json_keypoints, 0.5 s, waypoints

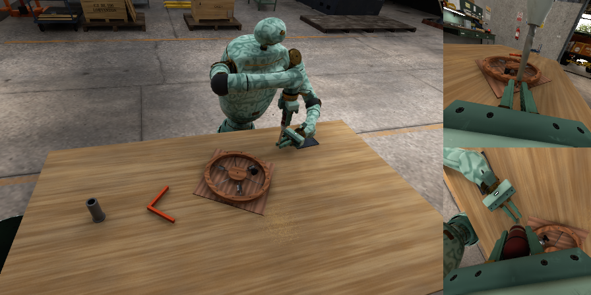R 505 -119 1001, 3 10 -99, 93 -37 -1, 35. L 503 -110 846, 7 -99 -9, -100 -7 0, 14. Base. Camera 1128 -873 1631, -62 41 -66, 50 86 6
{"right": {"points": [500.9, -131.2, 1120.6, 479.6, -108.7, 1001.5, 530.5, -128.7, 1001.1]}, "left": {"points": [495.3, 9.0, 856.2, 486.3, -111.3, 845.6, 520.1, -109.1, 845.7]}, "base": [0.0, 0.0, 0.000]}

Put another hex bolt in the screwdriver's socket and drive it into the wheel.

{"right": {"points": [502.8, -133.9, 1122.7, 486.3, -113.7, 1003.4, 527.9, -130.1, 1003.3]}, "left": {"points": [493.2, 16.2, 856.8, 485.8, -103.9, 844.3, 515.9, -102.0, 845.0]}, "base": [0.0, 0.7, 0.001]}
